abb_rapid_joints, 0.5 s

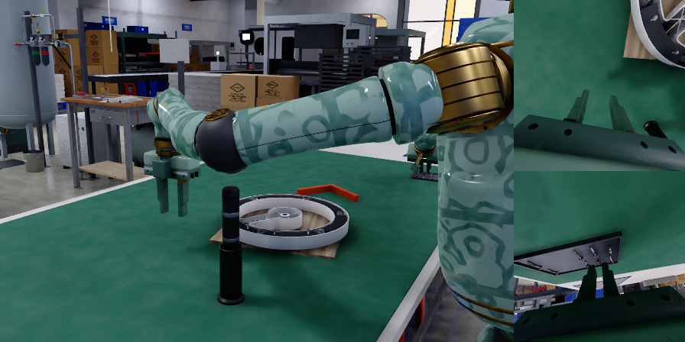R joints 75 60 -88 56 57 -65 -71, 566 -683 29, 26 -66 -71, 93 37 -1, 12. L joints 79 39 -62 65 108 -117 -9, 612 340 97, -1 1 -100, -93 -36 1, 38. Torso joints 258. Base. Camera -174 829 417, 71 -66 -25, -68 -73 1
T_ROB_R: MoveAbsJ [74.7,60.0,-87.8,56.2,57.2,-64.8,-71.5], vmax, fine, tool0;
T_ROB_R: g_MoveTo 12.1;
T_ROB_L: MoveAbsJ [79.5,38.7,-62.5,64.6,108.3,-117.0,-8.7], vmax, fine, tool0;
T_ROB_L: g_MoveTo 37.7;
Set_torso [258.0];
Set_base [0.0,0.0,0.0];

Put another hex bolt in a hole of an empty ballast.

T_ROB_R: MoveAbsJ [73.7,58.3,-87.9,52.4,56.5,-61.7,-73.0], vmax, fine, tool0;
